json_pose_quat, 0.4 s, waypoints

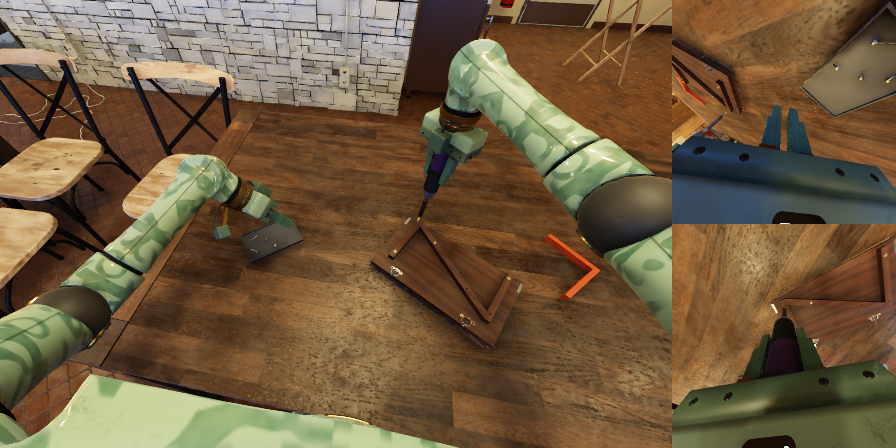R 612 -128 984, 0 0 -100, -71 -71 0, 33. L 515 200 867, 20 -57 -80, 53 75 -40, 9. Base. Camera 131 12 1394, 60 10 -79, 16 -99 0
{"right": {"position": [0.612, -0.128, 0.984], "rotation": [0.001, -0.924, 0.383, 0.001], "gripper": 0.033}, "left": {"position": [0.515, 0.200, 0.867], "rotation": [0.176, 0.236, 0.918, -0.265], "gripper": 0.009}, "base": [0.000, 0.000, 0.000]}

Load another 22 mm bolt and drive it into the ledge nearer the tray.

{"right": {"position": [0.612, -0.127, 0.985], "rotation": [0.004, -0.924, 0.383, 0.002], "gripper": 0.022}, "left": {"position": [0.514, 0.213, 0.852], "rotation": [0.195, 0.480, 0.838, -0.171], "gripper": 0.010}}
